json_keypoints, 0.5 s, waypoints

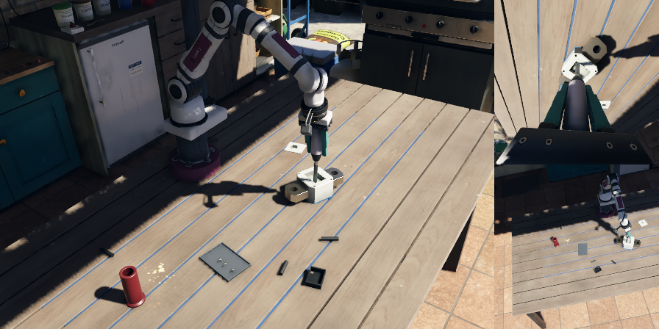R 413 82 164, -5 25 -97, -99 -17 0, 33. Camera 943 -900 860, -52 65 -56, 80 60 -4
{"arm": {"points": [418.1, 52.1, 279.9, 438.6, 86.4, 163.7, 386.7, 77.5, 163.9]}}

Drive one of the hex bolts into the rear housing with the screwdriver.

{"arm": {"points": [417.4, 52.9, 275.6, 422.7, 83.8, 159.4, 403.0, 80.4, 159.3]}}
